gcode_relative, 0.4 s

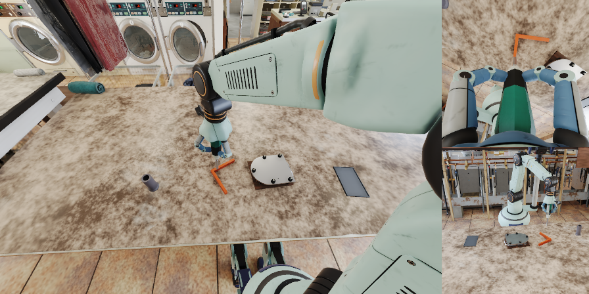R 365 209 231, -1 1 -100, 10 -100 -1, 29, tips 0 -23 132, 18 10 133, -21 12 132. Base. Camera 57 207 639, 62 -3 -78, -4 -100 0

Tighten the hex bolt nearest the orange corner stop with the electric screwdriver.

G91 G1 X3.4 Y-49.4 Z0.0 A-0.1 B0.0 C-15.6 S14.3
